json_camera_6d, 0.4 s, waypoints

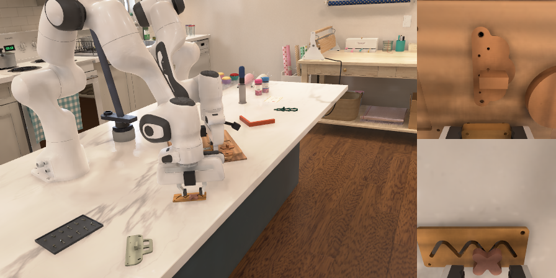R -47 157 1122, 9 93 34, 100 -8 -5, 39. L 21 23 1450, 6 94 35, 20 33 -92, 42. Camera 567, -6 -94 -35
{"right": {"position": [-0.047, 0.157, 1.122], "rotation": [0.015, -0.346, 0.938, 0.996, -0.079, -0.046], "gripper": 0.039}, "left": {"position": [0.021, 0.023, 1.450], "rotation": [0.978, -0.126, 0.166, 0.199, 0.328, -0.923], "gripper": 0.042}}

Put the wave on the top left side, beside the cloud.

{"right": {"position": [-0.046, 0.167, 1.126], "rotation": [0.015, -0.345, 0.938, 0.996, -0.082, -0.046], "gripper": 0.039}, "left": {"position": [0.021, 0.027, 1.452], "rotation": [0.978, -0.126, 0.167, 0.200, 0.328, -0.923], "gripper": 0.032}}
